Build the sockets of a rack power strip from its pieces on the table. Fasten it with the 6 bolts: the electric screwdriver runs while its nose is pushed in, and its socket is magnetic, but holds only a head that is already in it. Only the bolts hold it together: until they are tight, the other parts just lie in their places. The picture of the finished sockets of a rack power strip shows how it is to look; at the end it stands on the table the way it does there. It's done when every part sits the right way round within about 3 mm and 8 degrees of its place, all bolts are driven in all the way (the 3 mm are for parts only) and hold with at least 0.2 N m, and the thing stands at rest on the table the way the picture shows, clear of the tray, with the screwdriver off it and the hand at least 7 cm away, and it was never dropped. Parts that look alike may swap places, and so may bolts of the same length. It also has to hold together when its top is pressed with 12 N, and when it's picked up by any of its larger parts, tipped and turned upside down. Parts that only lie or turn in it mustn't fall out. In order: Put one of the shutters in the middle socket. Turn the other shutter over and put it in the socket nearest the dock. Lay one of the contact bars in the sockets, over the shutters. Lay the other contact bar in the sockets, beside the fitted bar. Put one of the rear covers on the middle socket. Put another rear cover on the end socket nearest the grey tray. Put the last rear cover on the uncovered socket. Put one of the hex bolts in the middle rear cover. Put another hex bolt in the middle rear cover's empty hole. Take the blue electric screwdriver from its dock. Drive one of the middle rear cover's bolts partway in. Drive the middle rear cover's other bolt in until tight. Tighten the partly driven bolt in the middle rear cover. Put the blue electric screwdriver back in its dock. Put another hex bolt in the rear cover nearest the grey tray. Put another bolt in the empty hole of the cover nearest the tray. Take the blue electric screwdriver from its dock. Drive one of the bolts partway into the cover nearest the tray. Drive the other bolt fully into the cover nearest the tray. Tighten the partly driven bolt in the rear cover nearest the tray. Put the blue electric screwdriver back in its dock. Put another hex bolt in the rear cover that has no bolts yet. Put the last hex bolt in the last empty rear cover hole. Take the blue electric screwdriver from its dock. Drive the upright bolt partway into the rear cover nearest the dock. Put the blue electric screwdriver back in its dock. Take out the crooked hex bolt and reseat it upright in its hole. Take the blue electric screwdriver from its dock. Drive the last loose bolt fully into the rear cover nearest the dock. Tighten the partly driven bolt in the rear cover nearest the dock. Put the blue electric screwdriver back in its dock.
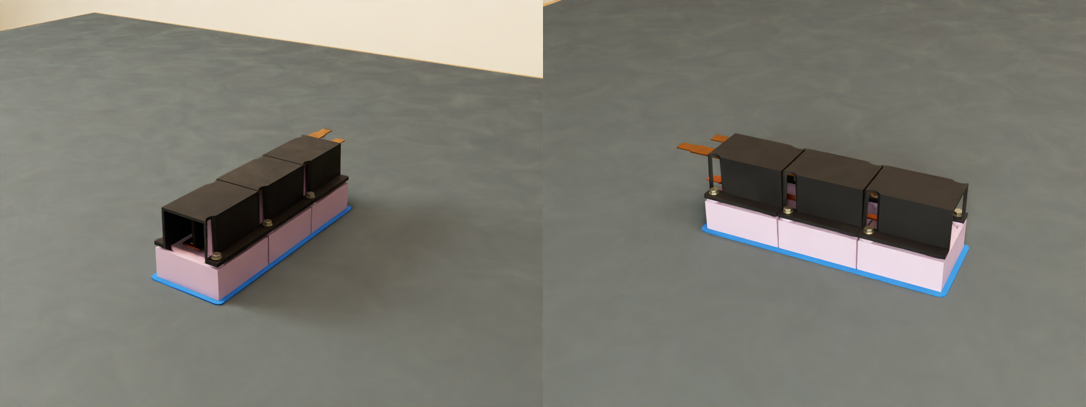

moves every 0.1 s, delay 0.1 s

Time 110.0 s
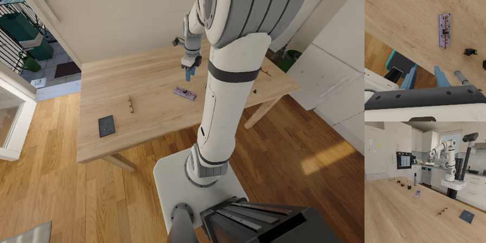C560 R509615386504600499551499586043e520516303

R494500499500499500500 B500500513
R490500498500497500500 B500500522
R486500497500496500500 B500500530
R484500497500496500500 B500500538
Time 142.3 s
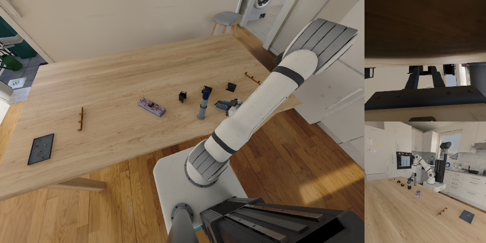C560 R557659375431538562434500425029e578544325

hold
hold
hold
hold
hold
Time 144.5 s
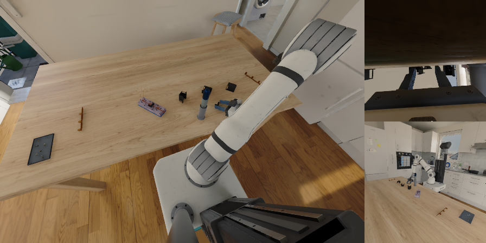C560 R557659375431539561433500425046e578544325

R507493494
R510489491
R514485488
R515483486501498499500
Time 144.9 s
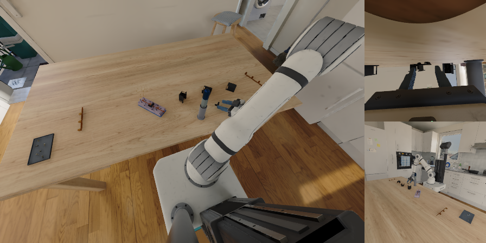C560 R560656372431539562433500425046e578542322

R513484487503494498500
R510487489504491496505
R504493493506486494500
R498496497509481492500
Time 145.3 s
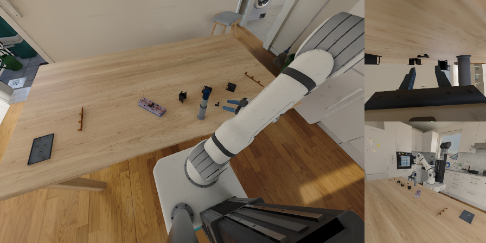C560 R565650367427539556441507420049e577538316

R495500500510478491497
R494500500511477490500
R495501500511477490500
R495501501511477490500
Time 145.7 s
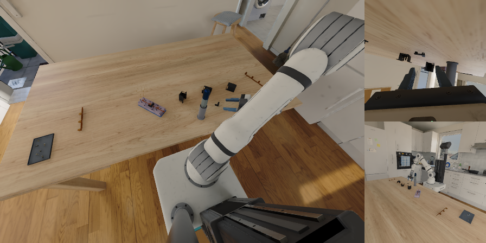C560 R564649367418543538472526408048e576539319

R495501501510477490500
R495501500510477490500
R495501500511477490500
R496502501511477490500
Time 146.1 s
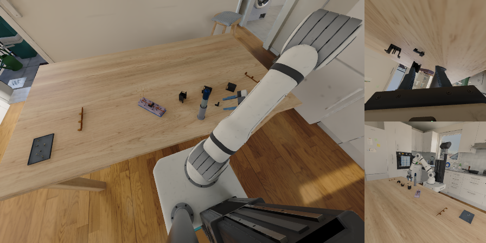C560 R562650368416551516508542410048e573539323

R496502501511477490500
R497501501511477490500
R497501501510477490500
R498502502510477490500
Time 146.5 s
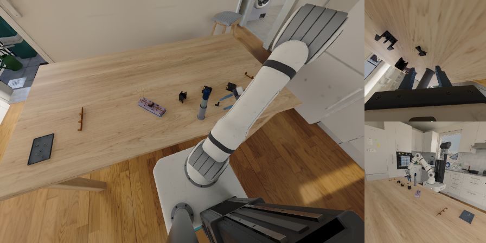C560 R560650369422562497544552426048e568538327

R497502502511478490500
R498502502511478490500
R498501502511477490500
R498502503511477490500
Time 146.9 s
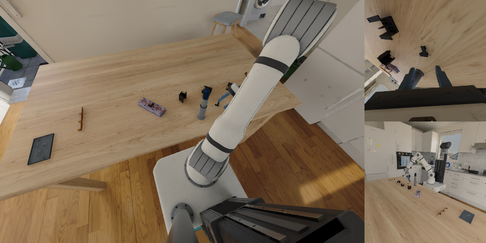C560 R559651370435574484572552454048e561535329

R499502503511477489500
R499502503510477489500
R499501503510477490500
R499501504511477490500
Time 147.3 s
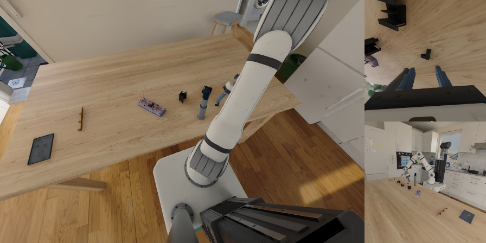C560 R558651372455586477589544490048e554532329

R500501504511478490500
R499501504511478490500
R499501504511477490500
R500501505511477489500
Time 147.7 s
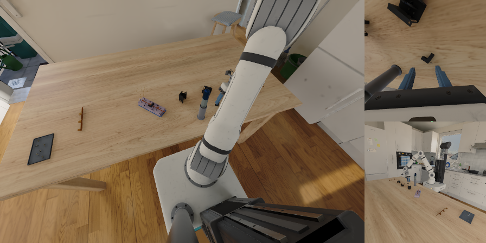C560 R557651373475595480592530527048e547528326

R500501505510477490500
R499500506510478490500
R499500505510480491500
R499500505509482492500
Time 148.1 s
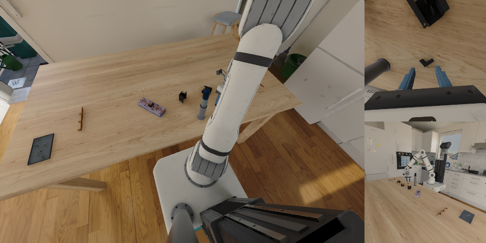C560 R556652375495599490580510559048e540525323

R499500504507486494500
R499499503504491496500
R499500501502496498500
R500500501
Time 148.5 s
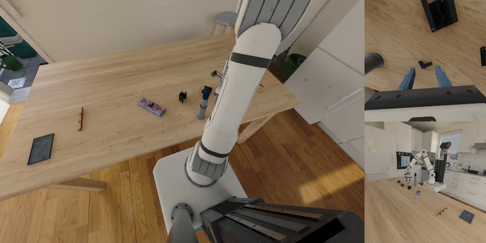C560 R555651377504600498568499573048e537523320

hold
hold
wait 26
R500501500500498500500
R500502500500495500500
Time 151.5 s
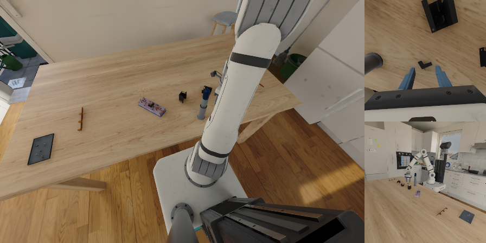C560 R555652377504600499568498573048e537522319

R500503500500490500500
R500505501500486500500
R500506501500484500500
R500507502500484500500
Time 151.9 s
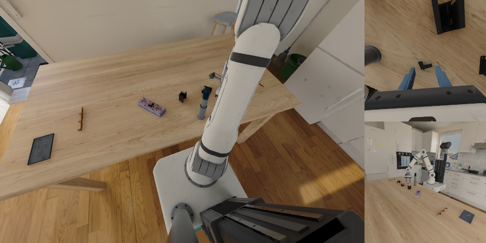C560 R555653377504600499556498583048e537523321

R500508501500486500500
R499509501500490500500
R499509500500494500500
R500508500
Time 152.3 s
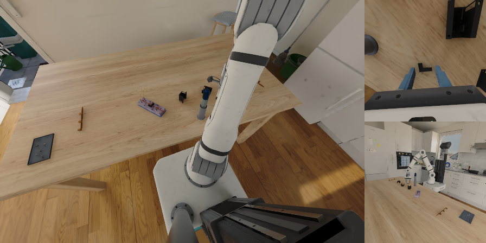C560 R555657377504600500540499592048e538525323

R501506500
R501504500
hold
R500501500
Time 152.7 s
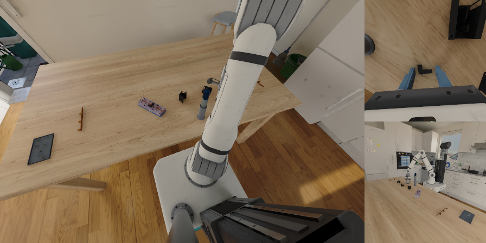C560 R555659377504600500539499592048e539526325

R500500500500500500496
hold
hold
R500500500500500500496
hold
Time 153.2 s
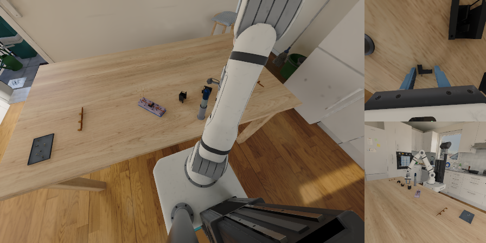C560 R555659377504600500539499592044e539526326

R500500500500500500496
hold
R500500500500500500496
hold
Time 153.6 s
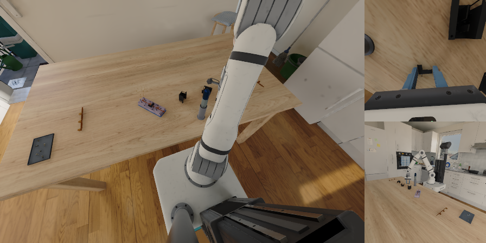C560 R555659377504600500539499592036e539526326

R500500500500500500496
hold
R500500500500500500496
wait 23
R500499500
R500498500
R499495500
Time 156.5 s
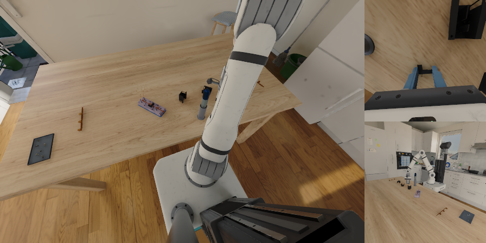C560 R555659377504600500539499592033e539526326

R497490500
R494485500
R485482502500501500500
R474482503500502500500
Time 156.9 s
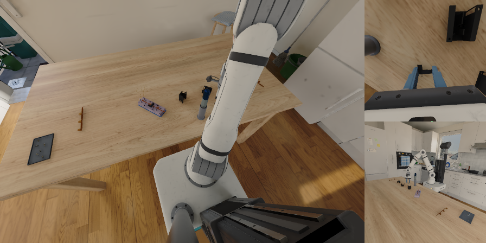C560 R553655377504600500539498592033e537524323

R463482503499502499500
R456482503499502500500
R452484503499503500500
R450486502500503500500
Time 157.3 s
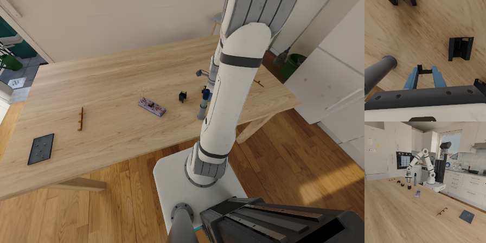C560 R537647379505600499542499591033e529521317

R450489500500503500500
R450491498499503500500
R449493495499503500500
R449494493499503500500
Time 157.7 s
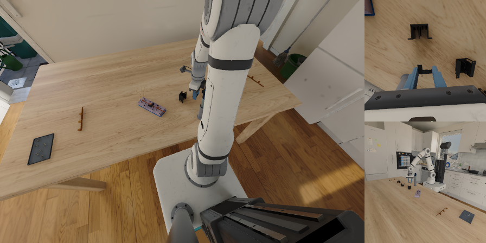C560 R516642379506600498546499589033e521519314

R450494490
R451495489500503501500
R451497486500503501500
R452498484499503500500
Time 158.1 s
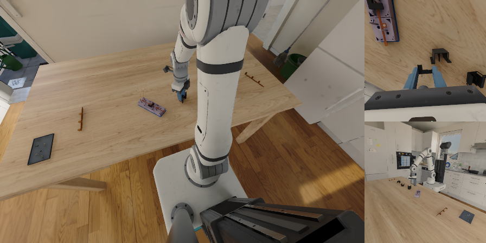C560 R495640374507600498550499587033e514518311

R452499483499503500500
R453500482499503500500
R457502481499503500500
R463505482
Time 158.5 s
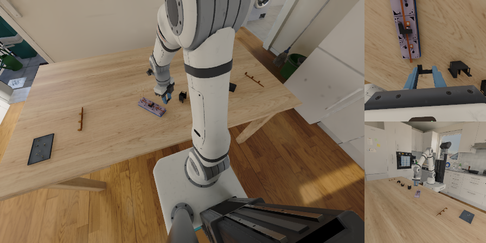C560 R475640367508600497553499585033e507518308

R473509486499502501500
R484510491
R493509496
R497505499
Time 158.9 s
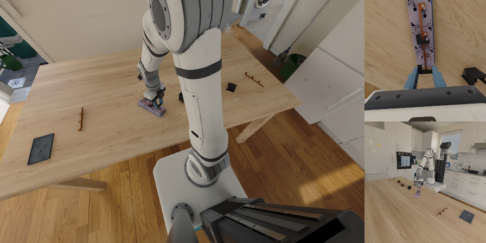C560 R465643362507600495555500583033e502520309

R499503500
hold
R500500500
hold
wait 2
